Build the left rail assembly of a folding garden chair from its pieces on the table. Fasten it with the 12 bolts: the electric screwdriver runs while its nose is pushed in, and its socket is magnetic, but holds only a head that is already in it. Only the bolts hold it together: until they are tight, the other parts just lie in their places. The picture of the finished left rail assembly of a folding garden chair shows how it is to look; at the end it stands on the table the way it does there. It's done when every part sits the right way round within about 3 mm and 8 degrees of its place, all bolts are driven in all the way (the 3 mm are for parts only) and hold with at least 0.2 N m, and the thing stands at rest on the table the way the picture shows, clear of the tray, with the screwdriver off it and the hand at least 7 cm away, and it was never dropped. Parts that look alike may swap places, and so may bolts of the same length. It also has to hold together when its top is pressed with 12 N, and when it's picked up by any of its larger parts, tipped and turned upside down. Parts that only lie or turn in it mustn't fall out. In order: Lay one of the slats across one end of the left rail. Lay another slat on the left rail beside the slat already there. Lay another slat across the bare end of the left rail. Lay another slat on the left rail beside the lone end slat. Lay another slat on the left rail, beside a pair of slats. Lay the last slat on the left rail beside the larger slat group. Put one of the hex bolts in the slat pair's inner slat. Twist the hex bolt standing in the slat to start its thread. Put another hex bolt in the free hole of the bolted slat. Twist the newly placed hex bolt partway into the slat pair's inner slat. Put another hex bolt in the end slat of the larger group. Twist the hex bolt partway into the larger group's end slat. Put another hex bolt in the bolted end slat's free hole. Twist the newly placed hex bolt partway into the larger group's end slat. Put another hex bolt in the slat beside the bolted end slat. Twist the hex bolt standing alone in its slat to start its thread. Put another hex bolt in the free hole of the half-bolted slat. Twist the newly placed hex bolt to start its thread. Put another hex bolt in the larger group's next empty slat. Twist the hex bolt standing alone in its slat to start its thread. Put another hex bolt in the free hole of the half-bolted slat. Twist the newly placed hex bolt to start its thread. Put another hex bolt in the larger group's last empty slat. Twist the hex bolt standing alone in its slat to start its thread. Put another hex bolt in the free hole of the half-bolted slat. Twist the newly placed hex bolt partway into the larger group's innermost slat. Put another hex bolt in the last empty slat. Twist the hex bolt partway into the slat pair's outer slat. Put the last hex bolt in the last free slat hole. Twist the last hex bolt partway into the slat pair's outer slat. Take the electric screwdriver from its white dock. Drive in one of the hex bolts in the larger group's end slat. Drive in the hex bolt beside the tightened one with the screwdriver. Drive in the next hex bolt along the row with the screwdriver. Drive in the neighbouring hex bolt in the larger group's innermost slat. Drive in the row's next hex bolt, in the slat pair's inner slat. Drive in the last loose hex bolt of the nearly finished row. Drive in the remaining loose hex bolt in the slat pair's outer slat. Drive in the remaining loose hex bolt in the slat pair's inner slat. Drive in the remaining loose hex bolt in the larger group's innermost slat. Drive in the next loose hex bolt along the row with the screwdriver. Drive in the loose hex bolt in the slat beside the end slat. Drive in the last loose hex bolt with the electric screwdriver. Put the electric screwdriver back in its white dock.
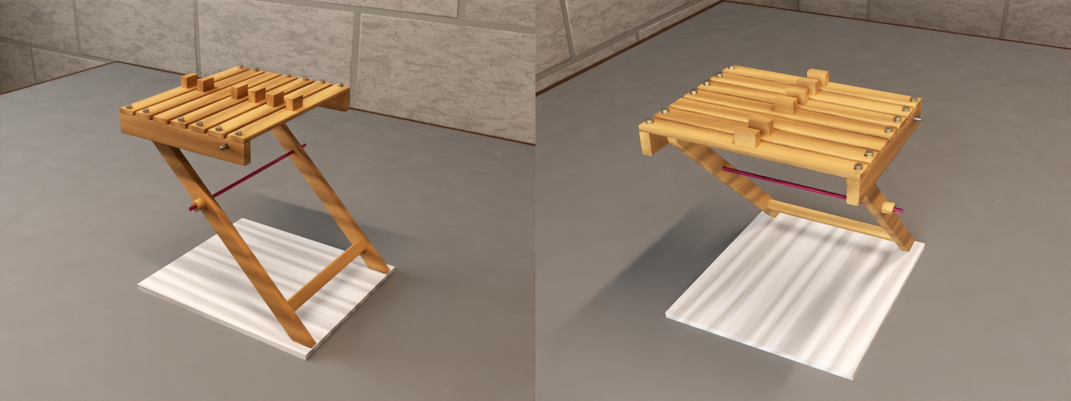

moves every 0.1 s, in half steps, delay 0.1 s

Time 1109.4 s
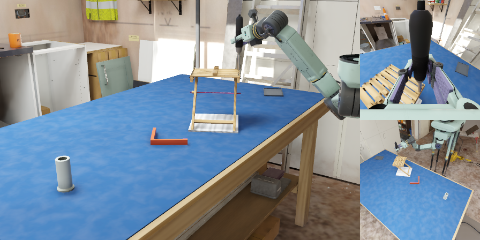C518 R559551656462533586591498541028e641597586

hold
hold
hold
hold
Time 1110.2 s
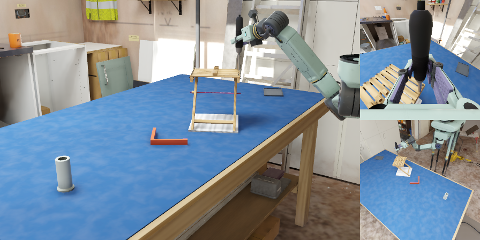C518 R559551656461533586591498542028e641597586

hold
hold
hold
hold
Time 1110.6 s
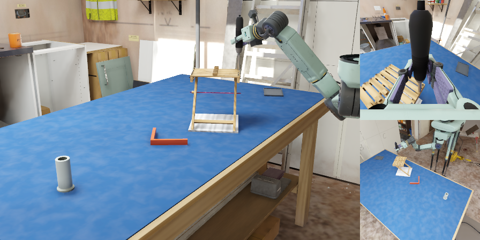C518 R559551656462533586591498541028e641597586

hold
hold
Re462530498
hold
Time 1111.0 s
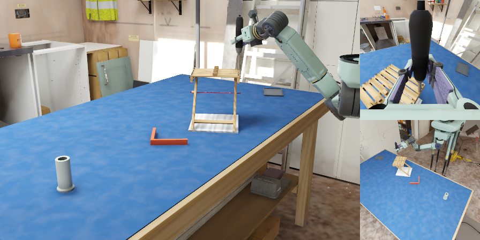C518 R559551656462533586591498541028e639599586

hold
hold
hold
hold
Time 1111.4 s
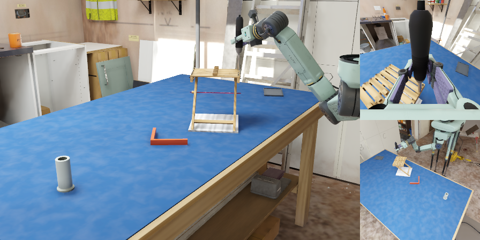C518 R559551656462533586591498541028e637601586

R494506500496500498500
R492500502496500494500
R488500504494500488500
R480504504494500482500
